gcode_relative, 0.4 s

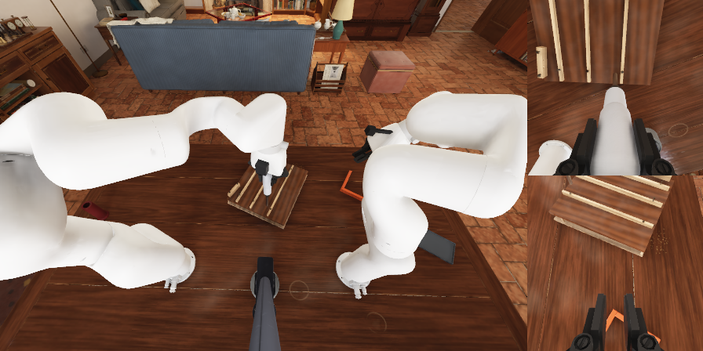R 415 -354 250, 0 64 -77, 100 0 0, 17. L 285 -2 279, 0 0 -100, -38 -93 0, 34. Camera -87 2 799, 59 2 -81, 3 -100 0

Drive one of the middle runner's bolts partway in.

T1 G91 G1 X0.0 Y-0.1 Z0.0
T2 G91 G1 X21.8 Y51.1 Z7.7 A0.1 B-0.2 C-2.6 S0.0
